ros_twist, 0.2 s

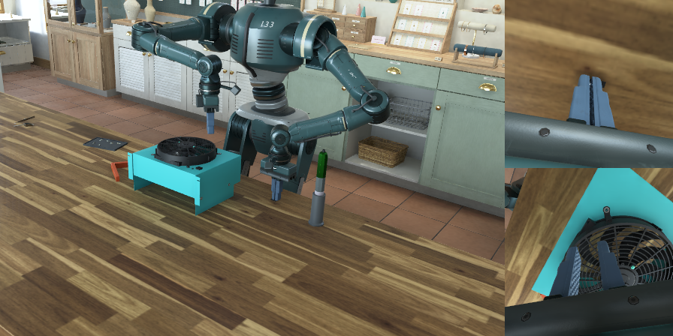R 357 21 213, -2 2 -100, 70 71 0, 22. L 298 257 23, 0 0 -100, -1 -100 0, 2. Base. Camera 1639 1104 770, -75 -53 -38, -59 80 5

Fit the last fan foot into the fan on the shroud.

right_twist: {linear: {x: 0.054, y: 0.015, z: 0.020}, angular: {x: 0.43, y: 0.25, z: -0.13}}
right_gripper: {position: 0.022}
left_twist: {linear: {x: 0.016, y: -0.012, z: 0.112}, angular: {x: -0.05, y: 0.00, z: 0.04}}
left_gripper: {position: 0.000}
cmd_vel: {linear: {x: 0.000, y: 0.000}, angular: {z: 0.00}}
